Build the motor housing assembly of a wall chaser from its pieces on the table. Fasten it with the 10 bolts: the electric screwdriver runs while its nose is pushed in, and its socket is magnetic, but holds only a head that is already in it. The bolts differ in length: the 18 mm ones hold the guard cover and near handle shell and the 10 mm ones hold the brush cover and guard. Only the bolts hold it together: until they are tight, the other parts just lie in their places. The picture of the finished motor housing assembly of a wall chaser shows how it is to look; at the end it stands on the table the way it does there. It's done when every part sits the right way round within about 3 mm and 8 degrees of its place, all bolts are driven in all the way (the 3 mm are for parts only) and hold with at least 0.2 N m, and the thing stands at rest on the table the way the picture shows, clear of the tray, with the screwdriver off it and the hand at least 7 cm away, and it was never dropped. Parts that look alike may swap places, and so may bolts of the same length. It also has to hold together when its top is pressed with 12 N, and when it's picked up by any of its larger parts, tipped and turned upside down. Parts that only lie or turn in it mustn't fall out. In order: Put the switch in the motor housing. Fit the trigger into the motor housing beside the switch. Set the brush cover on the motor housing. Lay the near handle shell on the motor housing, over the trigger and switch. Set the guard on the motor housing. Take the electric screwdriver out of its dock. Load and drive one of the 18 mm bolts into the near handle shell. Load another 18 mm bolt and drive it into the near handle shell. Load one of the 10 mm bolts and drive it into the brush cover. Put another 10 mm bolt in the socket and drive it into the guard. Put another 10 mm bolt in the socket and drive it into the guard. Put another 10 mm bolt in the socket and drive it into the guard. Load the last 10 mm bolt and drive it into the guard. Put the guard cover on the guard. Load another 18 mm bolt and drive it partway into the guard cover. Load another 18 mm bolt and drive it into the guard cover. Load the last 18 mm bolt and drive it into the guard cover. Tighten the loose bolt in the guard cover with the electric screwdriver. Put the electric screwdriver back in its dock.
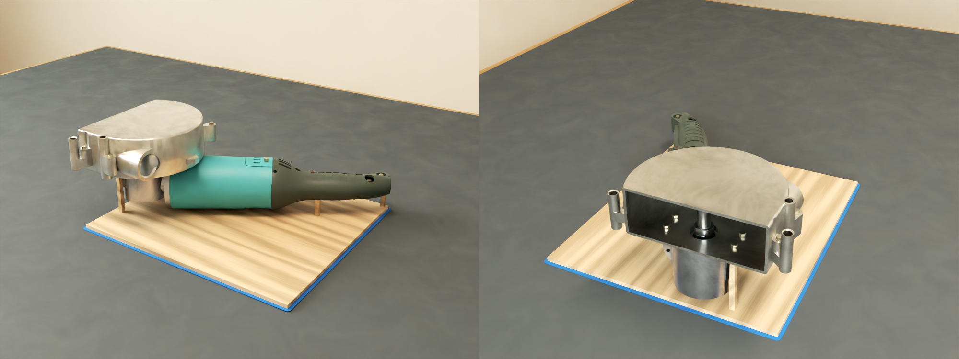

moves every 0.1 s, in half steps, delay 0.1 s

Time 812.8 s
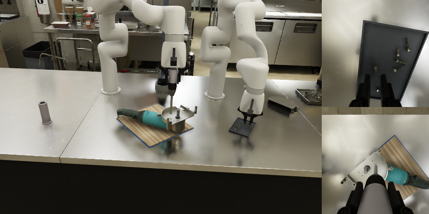C529 R515599488500598482400501506038e441533576 L612658505500600500408501540015e593527579

hold
L500500500
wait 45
L502502501500502500496
L502504501
L500508500500504500500
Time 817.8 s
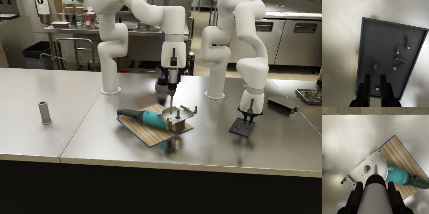C529 R515599488500598482400501506038e441533576 L613658505500600500409500540013e593527579

L499510497500504500500
L499510497500504500500
L501510498500504500500
L500510500
